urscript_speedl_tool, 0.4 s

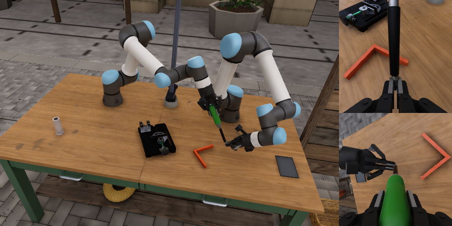R 259 770 1060, 41 86 -29, -81 49 32, 33. L 357 932 991, -63 63 45, 58 0 81, 3. Camera 1048, 2 60 80, 100 -3 0

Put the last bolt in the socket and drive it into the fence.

speedl(in_tool([0.000, 0.000, 0.000, 0.00, 0.00, 0.00]), a=5) # right
rq_move(185) # right
speedl(in_tool([0.000, 0.000, 0.000, 0.00, 0.00, 0.00]), a=5) # left
rq_move(255) # left
